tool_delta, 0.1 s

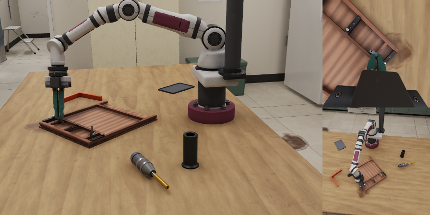R -372 458 1268, -2 97 -23, -100 -1 6, 5. Camera 1254, -1 33 95, 100 2 0

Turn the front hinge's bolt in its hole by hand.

R499498513501500498495
